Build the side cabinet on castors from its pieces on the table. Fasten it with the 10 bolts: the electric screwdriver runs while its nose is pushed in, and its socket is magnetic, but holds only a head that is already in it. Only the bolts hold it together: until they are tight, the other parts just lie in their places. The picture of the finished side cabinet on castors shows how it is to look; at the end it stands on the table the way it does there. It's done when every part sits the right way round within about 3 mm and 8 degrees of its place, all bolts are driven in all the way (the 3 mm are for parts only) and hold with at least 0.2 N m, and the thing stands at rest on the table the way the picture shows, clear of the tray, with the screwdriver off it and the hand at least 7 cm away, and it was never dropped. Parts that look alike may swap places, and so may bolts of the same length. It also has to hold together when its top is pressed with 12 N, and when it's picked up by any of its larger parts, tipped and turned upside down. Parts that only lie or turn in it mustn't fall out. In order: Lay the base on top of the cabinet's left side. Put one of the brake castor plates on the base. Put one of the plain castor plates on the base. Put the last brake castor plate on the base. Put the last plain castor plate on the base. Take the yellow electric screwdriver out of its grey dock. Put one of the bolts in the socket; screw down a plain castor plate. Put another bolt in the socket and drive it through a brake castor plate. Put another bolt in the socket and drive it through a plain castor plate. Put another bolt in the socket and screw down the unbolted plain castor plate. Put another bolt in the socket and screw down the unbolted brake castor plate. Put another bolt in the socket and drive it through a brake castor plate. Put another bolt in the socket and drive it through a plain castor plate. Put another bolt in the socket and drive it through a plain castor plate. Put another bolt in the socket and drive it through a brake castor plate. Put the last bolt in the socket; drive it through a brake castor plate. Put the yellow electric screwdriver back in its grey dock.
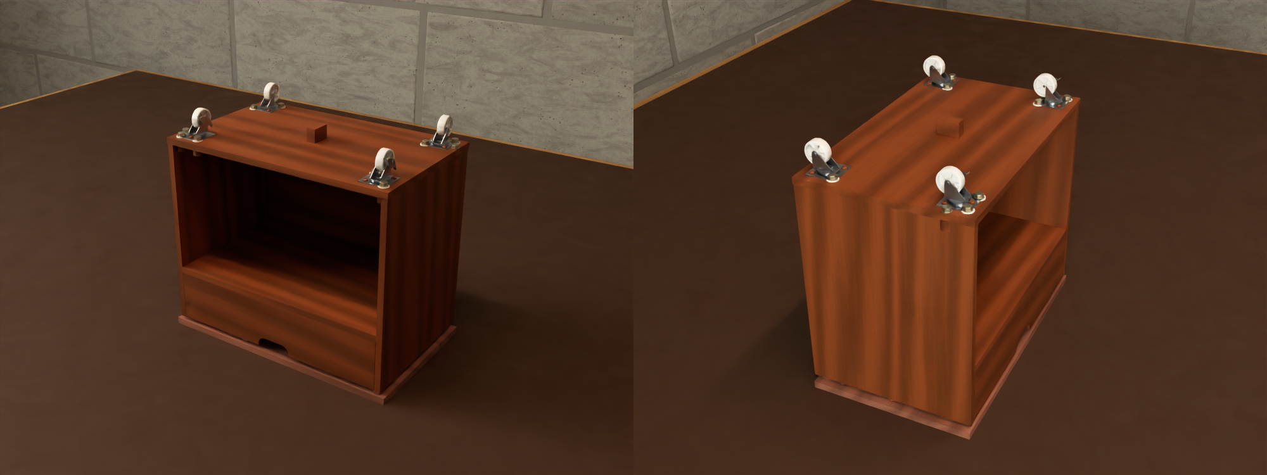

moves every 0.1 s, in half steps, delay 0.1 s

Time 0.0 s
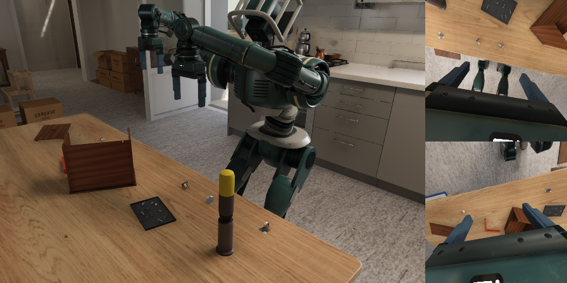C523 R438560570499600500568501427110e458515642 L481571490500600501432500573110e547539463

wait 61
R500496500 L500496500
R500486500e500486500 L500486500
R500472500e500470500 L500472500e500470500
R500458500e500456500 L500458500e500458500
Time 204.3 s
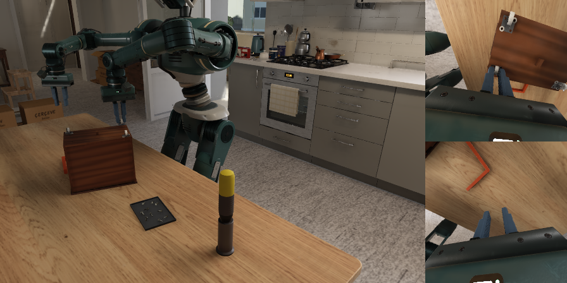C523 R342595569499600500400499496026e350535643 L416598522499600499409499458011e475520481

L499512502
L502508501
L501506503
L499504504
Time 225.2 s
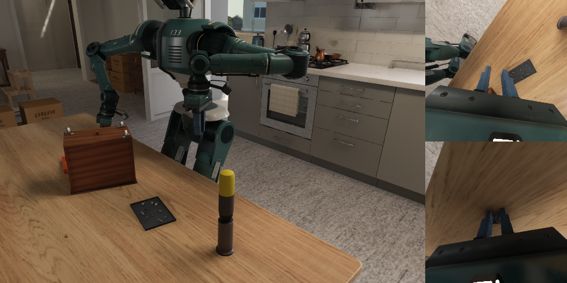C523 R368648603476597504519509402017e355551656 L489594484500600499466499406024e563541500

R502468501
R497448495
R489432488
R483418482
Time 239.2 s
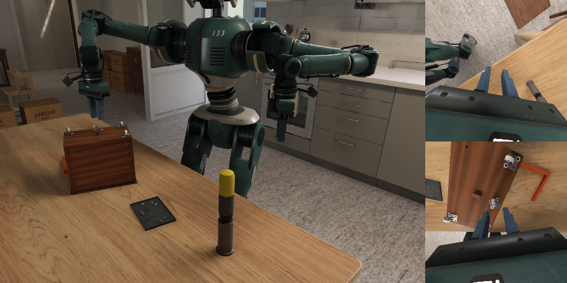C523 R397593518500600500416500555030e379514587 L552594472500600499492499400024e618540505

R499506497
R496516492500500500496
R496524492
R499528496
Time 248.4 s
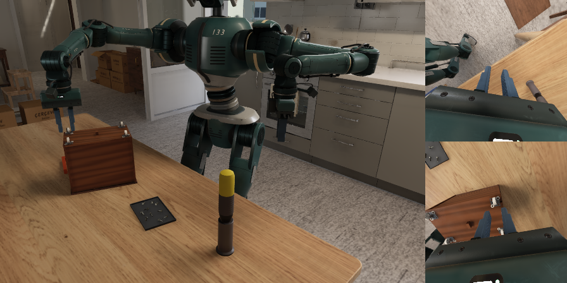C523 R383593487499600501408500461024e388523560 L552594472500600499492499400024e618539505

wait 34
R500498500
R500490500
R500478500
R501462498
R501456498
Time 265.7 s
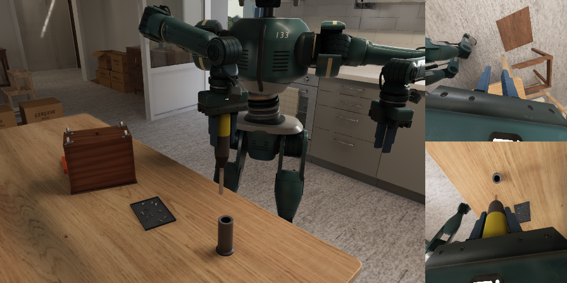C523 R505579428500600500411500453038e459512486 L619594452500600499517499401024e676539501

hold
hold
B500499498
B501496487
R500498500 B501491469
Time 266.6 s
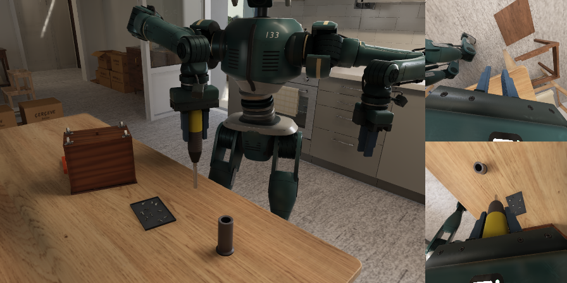C523 R484579436500600500406500465038e446512499 L601594445500600499504499400024e663539486

B502489459
B501494477
B501497489
B505495484
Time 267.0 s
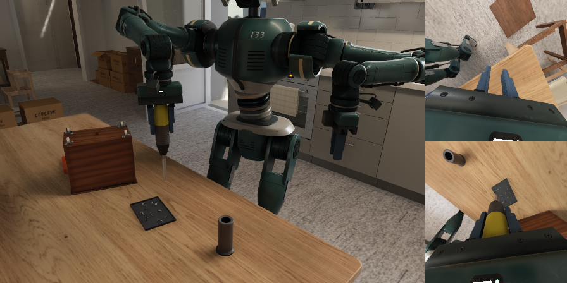C523 R465579446500600500403501478038e435512514 L582594440500600499491499400024e649539473

B511490466
B516485450
B519482441
B518481441
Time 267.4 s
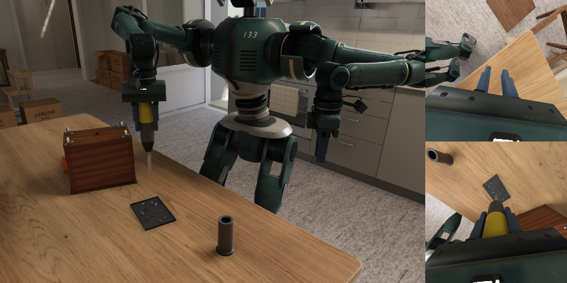C523 R451579452500600500401500487038e427512522 L566594435500600499482499402024e636539462

B516484448
B512489462
B506494480
hold
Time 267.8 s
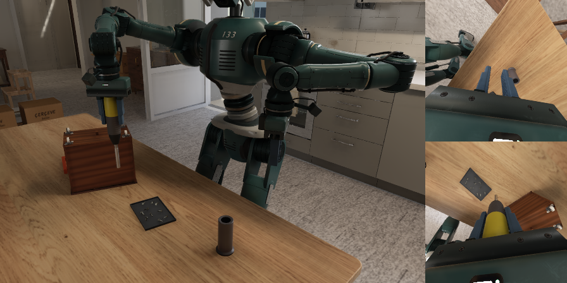C523 R426579466501600500400501503038e414512539 L538594431500600499467499406024e611539446

hold
hold
hold
hold
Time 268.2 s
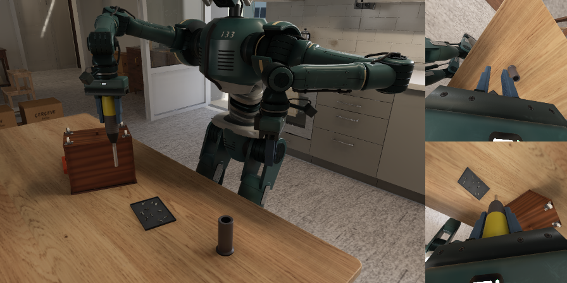C523 R426579466500600500400500503038e414512539 L537594431500600499466499406024e610539446

hold
hold
hold
hold
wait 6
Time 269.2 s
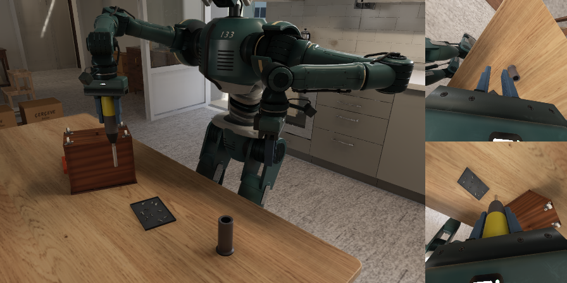C523 R426579466500600500400500503038e414512540 L536594431500600499466499406024e610539446

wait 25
R499496502500502500500 L497500501500500500484
R498490506500512500500 L486508504
R496480511500524500500 L470516507500502500500
R489466520500542500500 L446524511500504500500
R482454528500558500500 L422532518500506500500
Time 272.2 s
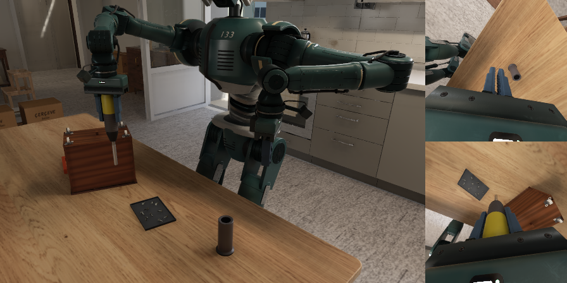C523 R425578468500600500401500512038e413511541 L533596431500600499465499406006e607537442

R483450532500566500500 L410536525500506500500
R482450534500568500500 L406538528500506500500
R485450533502566501500 L406540528499506502500
R488454530502562501500 L406540530499506502500
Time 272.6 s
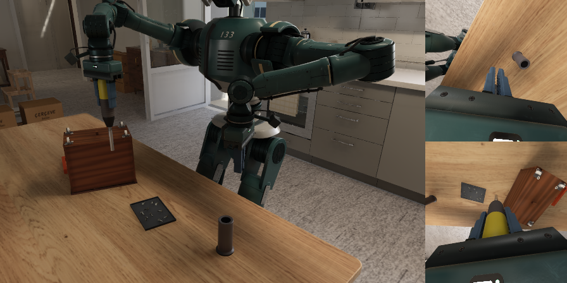C523 R422568474500600500418500557038e412504548 L515604436501600499461500408006e585527428

R492464525500548500500 L409540527
R494476517500532500500 L410542523499504502500
R499486510501516498500 L408544518501506503500
R499494502500506500500 L404546516502506501500
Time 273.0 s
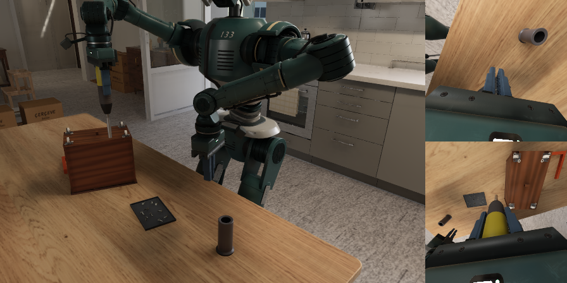C523 R420560479500600500444500583038e411499554 L495613442501600499458499409006e559527421

L407542520499506502500
L411538525499506502500
R502496501 L412534523499506502500
L415534520499506502500
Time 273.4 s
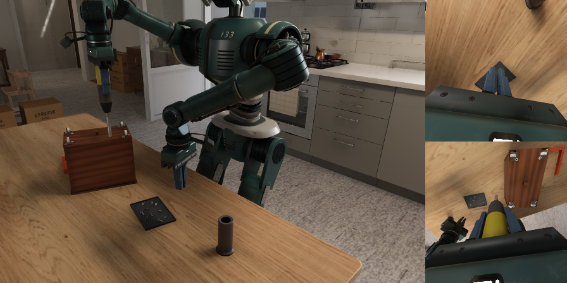C523 R419560480500600500446500584038e411498554 L475623446501600499454500411006e536533422

L436528515
L461520510500502500500
L482508504
L493502502
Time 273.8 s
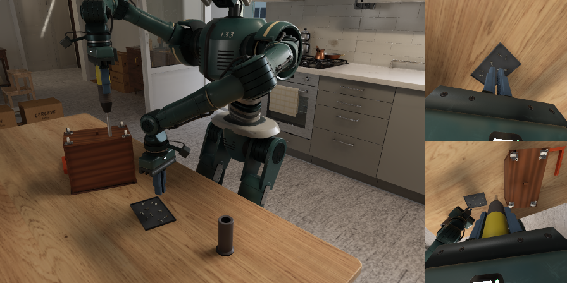C523 R419560480500600500446500584038e411498554 L460629450501600499451500413006e522538427

hold
hold
hold
hold
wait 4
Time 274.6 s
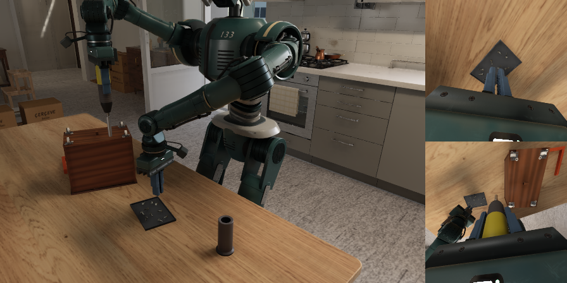C523 R420560480500600500446500584038e411498554 L460629450501600499451499413006e521539427

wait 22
L500500500500502500500
L497510497500508500500
L494524494500518500500
L487548487500532500500
L482564484499544502500
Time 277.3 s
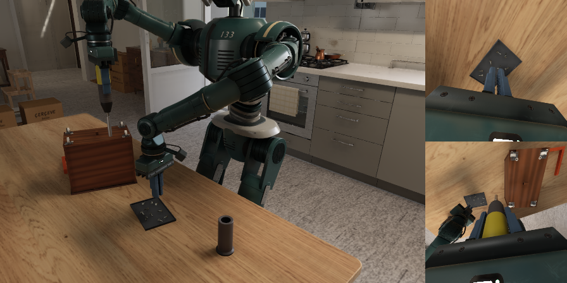C523 R420560480500600500446500584038e411498554 L459632449501600499445500416006e520540428

L486558485500540500500
L489538488500528500500
L496518494499514502500
L498506499
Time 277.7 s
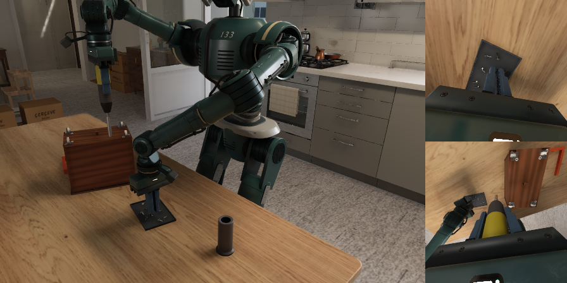C523 R419560480500600500446500584038e411498554 L456643446501600499424500435006e516548431

hold
hold
hold
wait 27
L498504506500492500500
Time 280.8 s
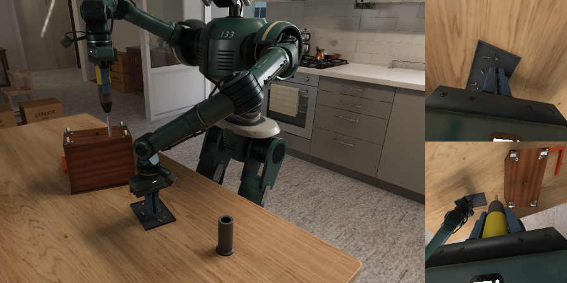C523 R420560480500600500446500584038e411498554 L455644446500600499423499436006e516548431

L494508511499484502500
L495510509499488502500
L499510502
L503510499
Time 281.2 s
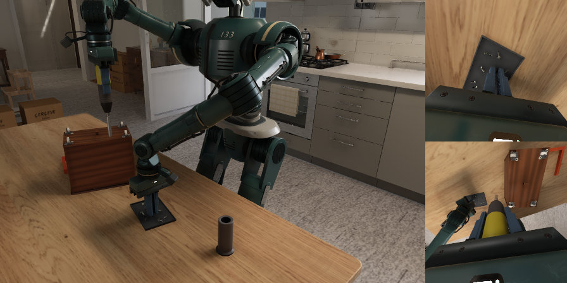C523 R419560480500600500446500584038e411498554 L455646448499600499428499430006e515549432

L503510499
L501508498
L500506500
L500504500
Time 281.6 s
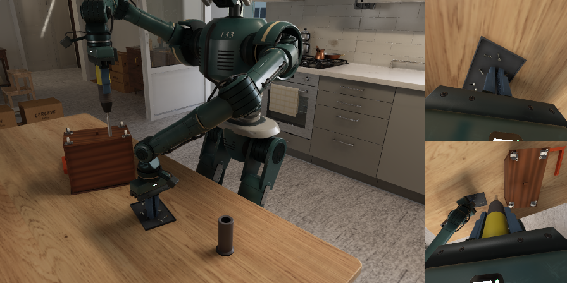C523 R420560480500600500446500584038e411498554 L455648447499600499428498430006e515551432

hold
hold
L500502500500500500494
hold
hold
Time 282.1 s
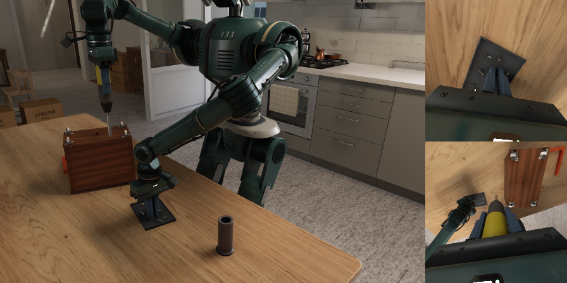C523 R420560480500600500446500584038e411498554 L455648447499600499428499430005e515551432

hold
hold
hold
hold
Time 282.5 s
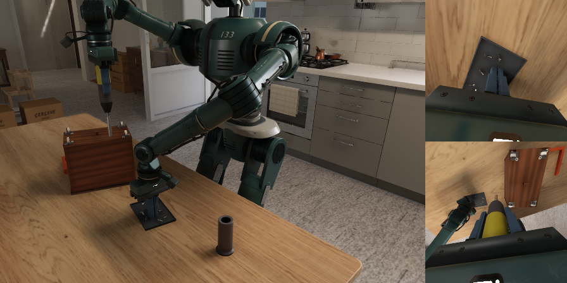C523 R420560480500600500446500584038e411498554 L455648448499600499428499430001e515551432

hold
hold
hold
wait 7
L500492500502500501500e501488496
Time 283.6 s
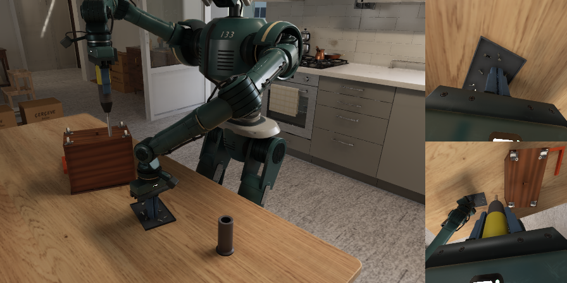C523 R420560480500600500446500584038e411498554 L455648447499600499428499430002e515551432

Re504494499 L499478502505500504500
L490458511517502512500
L477442520533506522500
L463432528545508530500
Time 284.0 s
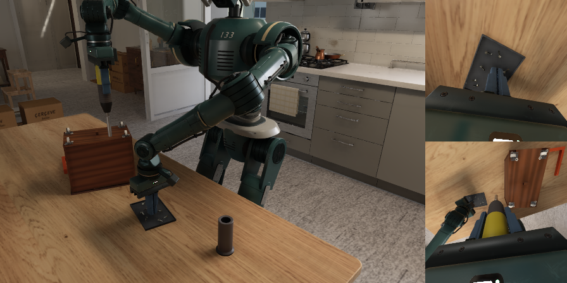C523 R419560480500600500446500584038e412498554 L454643448495600505428500431002e518548430

L452426537552510534500
L444424542553510537500
L439424543552508539500
L437424544552506540500
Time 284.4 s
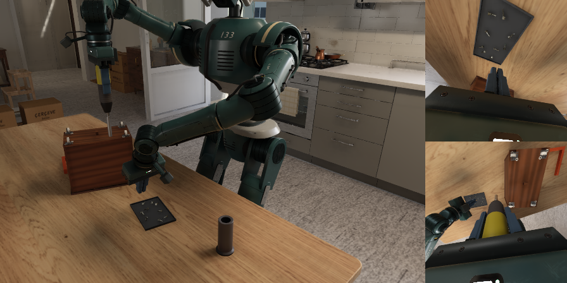C523 R420560480500600500446500584038e412498554 L444628456473587541422506437002e527551427

L439426545551506542500
L437428549551506542500
L436432552551506542500
L442446552546504539500
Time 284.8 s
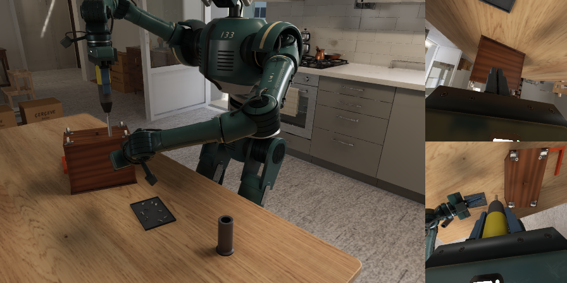C523 R420560480500600500446500584038e412498554 L430611466454553571418504443002e528563431

L453464547538502532500
L465480541525502521500
L475492536512500508500
L486498523
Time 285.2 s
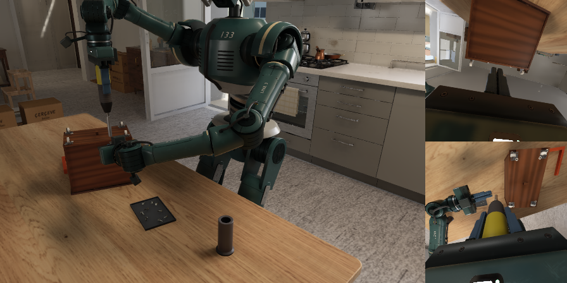C523 R420560480500600500446500584038e412498554 L419602476447519583416500446002e521574440

L497500509500500500500
hold
hold
hold
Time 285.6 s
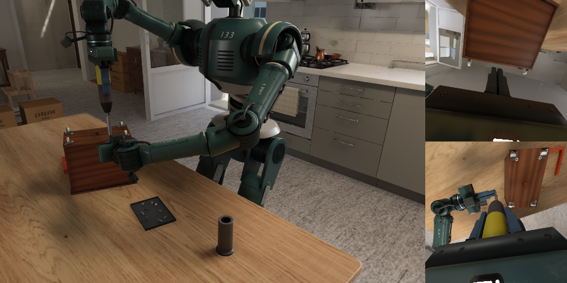C523 R420560480500600500446500584038e412498554 L417602479446518583416500446002e519575442

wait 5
R496498499
R493500496
R491502495
R495504496
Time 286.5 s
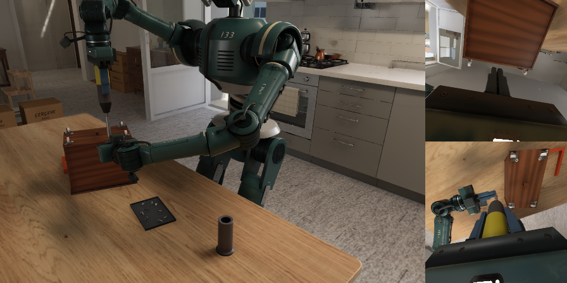C523 R419560479500600500446500584038e412498554 L417602479447518583416501446002e519575442

R499508497
R500508500
R500508500
R499506502
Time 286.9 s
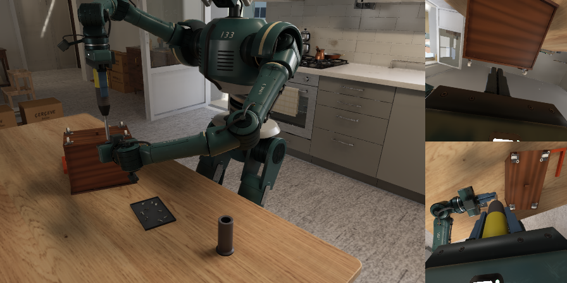C523 R418562479500600500446500584038e412499553 L417602479447518583416501446002e519575442

R499506502
R499508502
R500508500
R500508500
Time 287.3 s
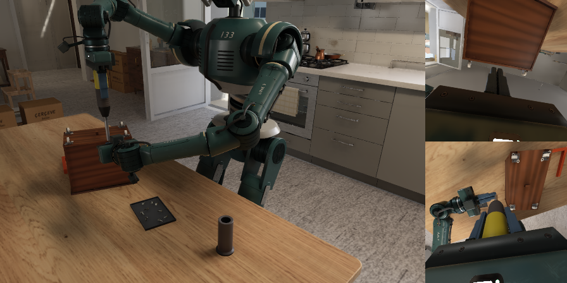C523 R418563479501600500446500584038e411500553 L417602479447519582416501446002e519575442

R500510500
R499510502
R500510500
R500510500
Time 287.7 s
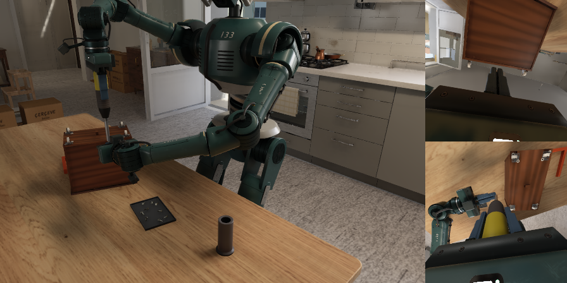C523 R418564479501600500446500584038e411500553 L417602479447519582416501446002e519575442

R500496500 L500498500500500500500
hold
hold
hold
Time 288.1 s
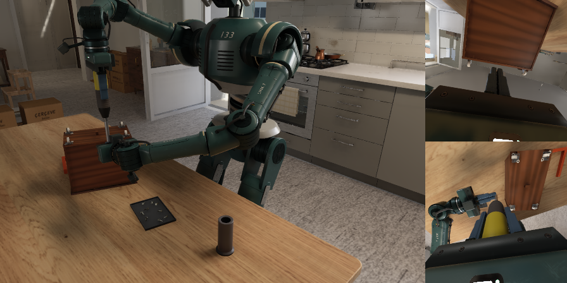C523 R418564479500600500446500584038e411500553 L417602479447519583416501446002e519575442

hold
hold
hold
R500498500500500500500
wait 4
L500500500500500500515
L500500500500500500510
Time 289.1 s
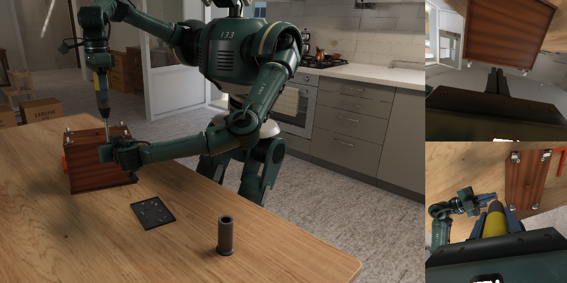C523 R418564479501600500446500584038e411500553 L417602479447519582416501446002e519575442

hold
hold
R502494501 L503500497
R503480499 L509498486
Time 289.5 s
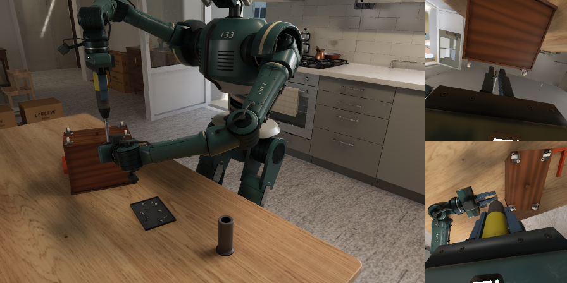C523 R418564479500600500446500584038e411500553 L417602479447519583416501446012e519575442

R498464499 L517496474495500496500
R480448502 L529504463482498485500
R456444506 L539520454469498473500
R427458509 L546544450459498465500
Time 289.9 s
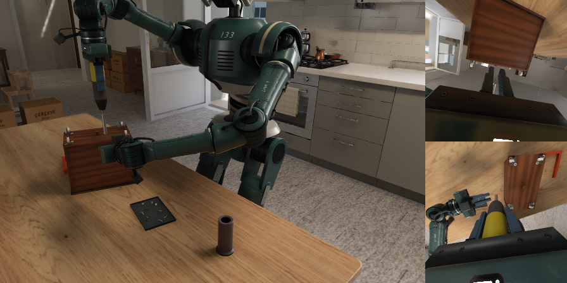C523 R415556479500600500446500584038e412498554 L422603473448531580417502445012e523572438

R405476513 L552562450453496459500
R396488514 L556570451449494458500
R398496515 L556572451447494457500
R409510514 L554572451447492457500
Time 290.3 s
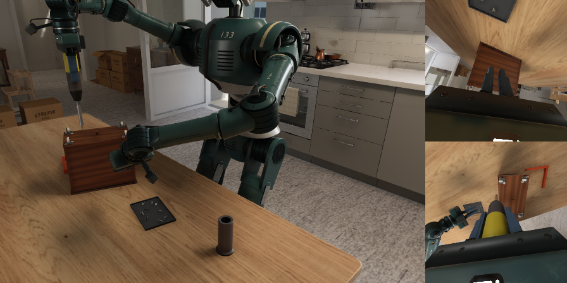C523 R394551482501600500446500584038e410500555 L434617462461571559420506440012e527559429

R424524513 L552572450446492459500
R454530506 L552572456446492461500
R479530499 L551572462448492461497e451466515
R495524496 L537564472454492468505
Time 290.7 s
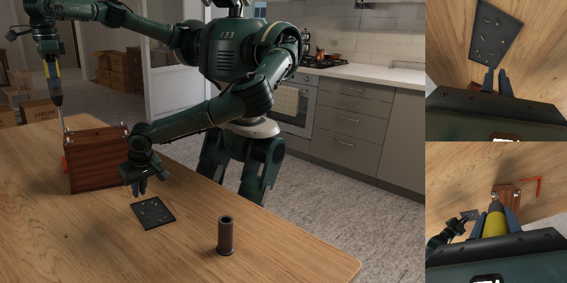C523 R380557484501600500446500584038e409505553 L446633451485596523426504433012e523549428

R501514498 L520552479463492477500
R502506501 L508538490479496487500
L503522499491498495500
L502510501
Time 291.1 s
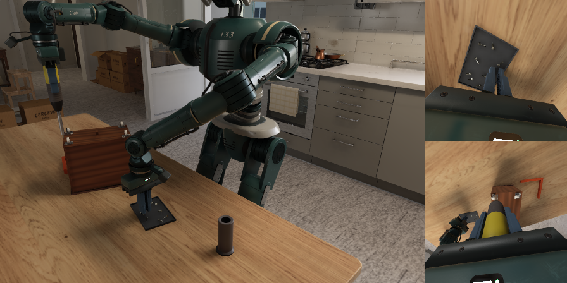C523 R380560484501600500446500584038e408507553 L450643447499600500429499430007e512548433

hold
hold
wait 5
R499500497
R497504495
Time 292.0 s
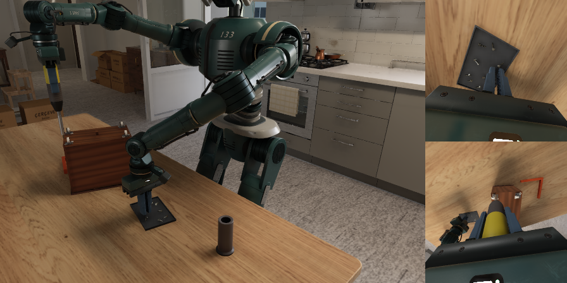C523 R380560484501600500446500584038e408507553 L450644447499600500429499430007e512548434

R497506497
R498506499
R497508501
R499508502
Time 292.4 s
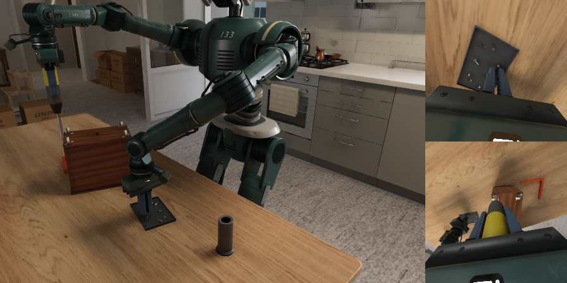C523 R380562483501600500446500584038e408508552 L450644447499600500429499430007e512548434

R502506501
R502502501
hold
hold
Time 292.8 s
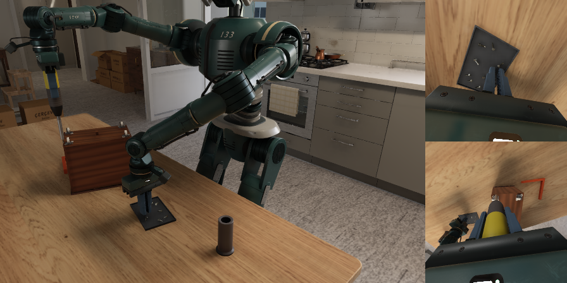C523 R380564483501600500446500584038e408509552 L450644447499600500429499430007e512548434

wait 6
R504498501
hold
R503500499
R501502498
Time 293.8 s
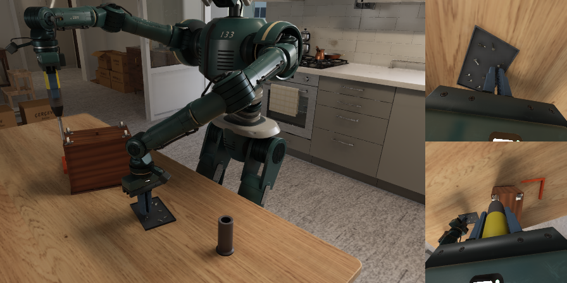C523 R380564483501600500446500584038e407509553 L450644447499600500429499430007e512548434

R501504498
R502504501
R502504501
R500504500
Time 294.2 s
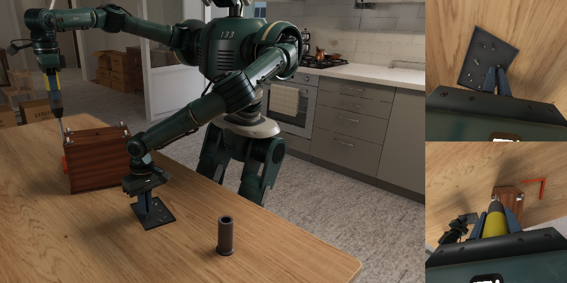C523 R380565483501600500446500584038e407509552 L450644447499600500429499430007e512548434

R500504500
R500498500
hold
hold
